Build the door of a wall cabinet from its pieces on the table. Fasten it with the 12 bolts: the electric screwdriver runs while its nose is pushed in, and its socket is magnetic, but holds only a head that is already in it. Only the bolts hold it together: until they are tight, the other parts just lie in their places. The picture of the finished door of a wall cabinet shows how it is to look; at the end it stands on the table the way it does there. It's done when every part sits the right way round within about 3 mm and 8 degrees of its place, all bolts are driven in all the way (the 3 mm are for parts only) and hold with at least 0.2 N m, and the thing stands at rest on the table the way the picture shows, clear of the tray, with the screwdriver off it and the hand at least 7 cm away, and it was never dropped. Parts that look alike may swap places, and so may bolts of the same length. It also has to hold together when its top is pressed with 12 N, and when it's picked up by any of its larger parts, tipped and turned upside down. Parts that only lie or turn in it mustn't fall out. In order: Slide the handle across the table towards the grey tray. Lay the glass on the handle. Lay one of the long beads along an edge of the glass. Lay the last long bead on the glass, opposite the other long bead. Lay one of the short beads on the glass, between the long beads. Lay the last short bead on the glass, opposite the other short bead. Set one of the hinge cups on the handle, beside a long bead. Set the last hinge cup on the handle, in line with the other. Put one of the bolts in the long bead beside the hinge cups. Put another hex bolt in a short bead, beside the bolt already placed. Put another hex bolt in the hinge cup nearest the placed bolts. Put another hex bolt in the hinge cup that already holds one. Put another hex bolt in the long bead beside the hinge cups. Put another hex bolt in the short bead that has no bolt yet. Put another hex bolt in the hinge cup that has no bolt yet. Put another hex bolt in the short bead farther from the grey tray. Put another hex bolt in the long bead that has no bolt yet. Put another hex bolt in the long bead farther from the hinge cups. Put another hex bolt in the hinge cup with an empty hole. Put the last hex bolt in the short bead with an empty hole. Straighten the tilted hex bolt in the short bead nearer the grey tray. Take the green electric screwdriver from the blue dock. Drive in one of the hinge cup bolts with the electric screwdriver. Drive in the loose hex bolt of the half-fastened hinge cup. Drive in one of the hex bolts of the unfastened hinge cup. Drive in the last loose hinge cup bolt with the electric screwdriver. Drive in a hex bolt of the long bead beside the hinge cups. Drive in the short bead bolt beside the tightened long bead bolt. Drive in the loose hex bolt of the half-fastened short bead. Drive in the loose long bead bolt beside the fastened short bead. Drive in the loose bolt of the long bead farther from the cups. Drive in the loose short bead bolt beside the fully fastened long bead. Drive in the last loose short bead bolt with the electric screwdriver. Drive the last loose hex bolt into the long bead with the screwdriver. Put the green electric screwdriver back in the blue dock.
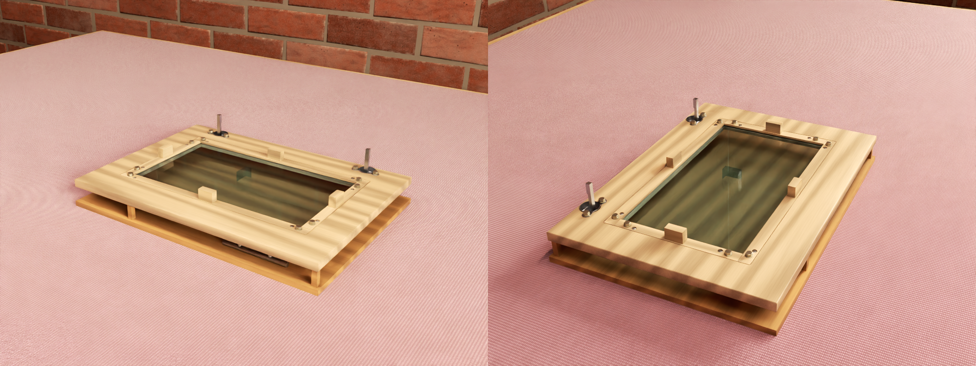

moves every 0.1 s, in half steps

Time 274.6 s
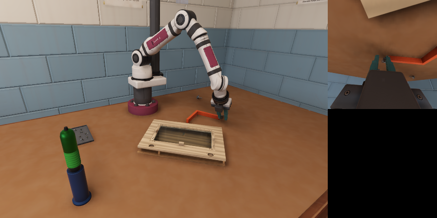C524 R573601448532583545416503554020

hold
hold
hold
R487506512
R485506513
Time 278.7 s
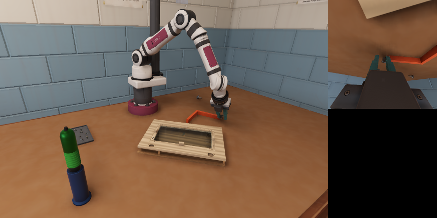C524 R572600448532583546416502554021

R494510511
R498508508
R503508507
R505506503
R508506502
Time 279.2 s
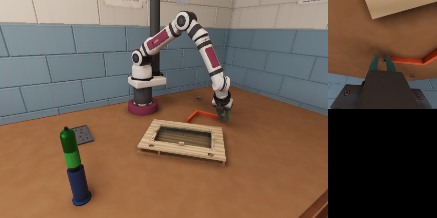C524 R574601447530584546415502553023

R508504502
R507504497
R505504495
R503506497
R500506498
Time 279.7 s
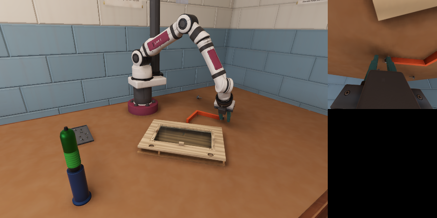C524 R575603446529583547414500552024

hold
hold
hold
hold
hold
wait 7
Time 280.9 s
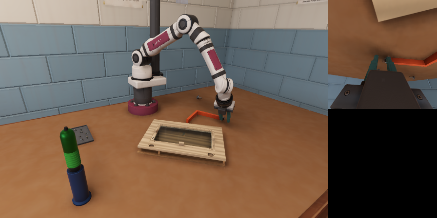C524 R575603446529583547415500552024

hold
hold
hold
hold
hold
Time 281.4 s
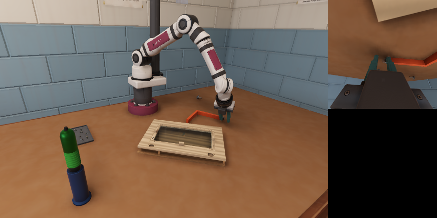C524 R575603446529583547415500552024

hold
hold
hold
hold
hold
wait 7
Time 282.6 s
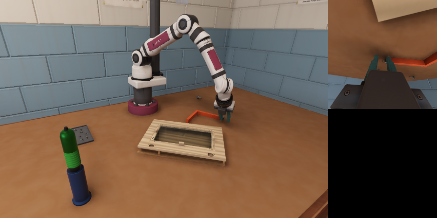C524 R575603446529583547415500552024

hold
hold
hold
hold
hold
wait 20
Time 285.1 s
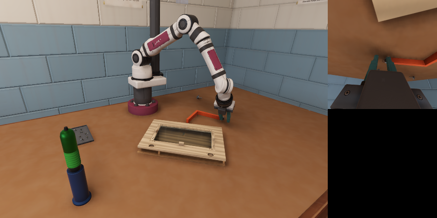C524 R575603446529583547415500552024

hold
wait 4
R495500503
R489500506
R490500506
hold
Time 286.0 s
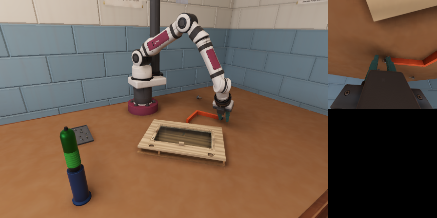C524 R574603447530583546415501552023

hold
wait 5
R495502505
R492502507
R490502508
hold
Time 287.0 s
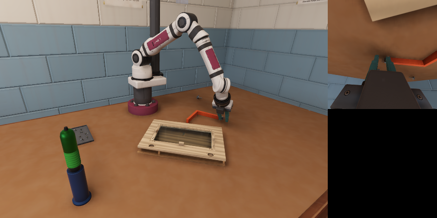C524 R574603447530583546415502553021

hold
hold
hold
hold
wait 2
R490502508
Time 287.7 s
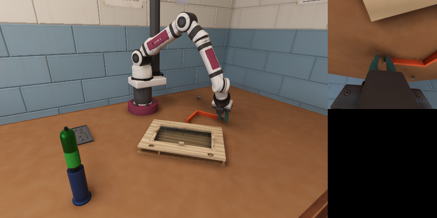C524 R574603447531583546415502553021

hold
R488502510
hold
hold
hold
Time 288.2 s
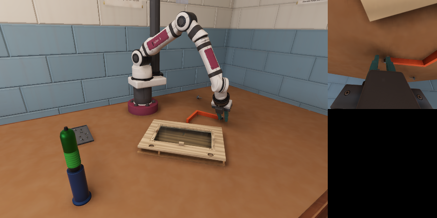C524 R573603447531583545416503554021

hold
hold
hold
hold
hold
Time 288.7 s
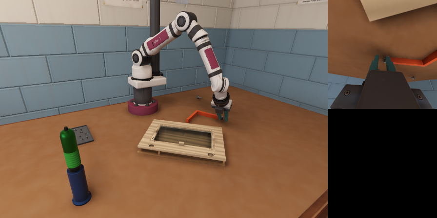C524 R573602447531583545416502554021

R487506512
hold
R487506512
hold
hold
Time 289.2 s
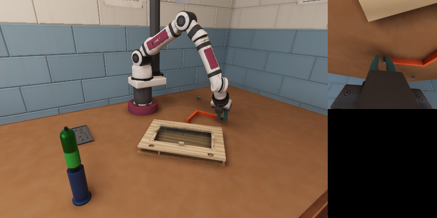C524 R573602447532583545416503554020

hold
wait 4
R487506512
R485506513
hold
R487506513
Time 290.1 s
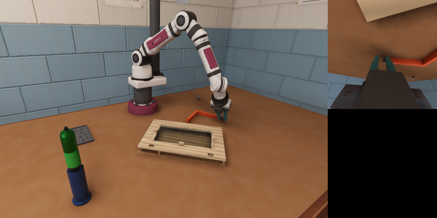C524 R573602447532583545416503554020

hold
hold
hold
hold
hold
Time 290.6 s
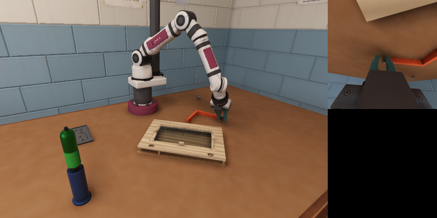C524 R572602447532583545416503554020

hold
hold
R487508513
R484508515
hold
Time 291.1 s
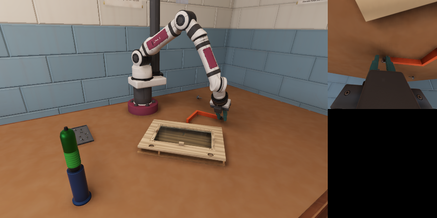C524 R572602448532583545416503554020

hold
hold
hold
hold
hold
